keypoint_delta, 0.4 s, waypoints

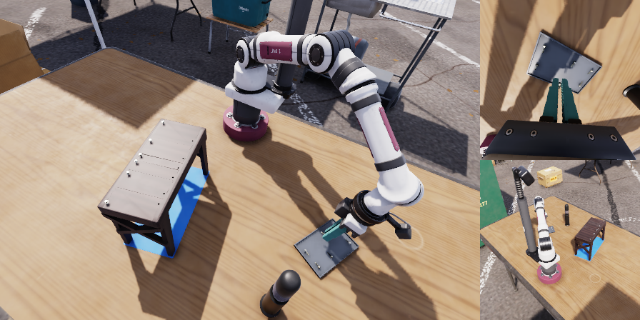R 265 574 257, -16 98 7, -57 -4 -82, 6. Camera 619, 5 76 65, 100 -7 0

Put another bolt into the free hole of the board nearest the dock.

R467473487457492486483493486
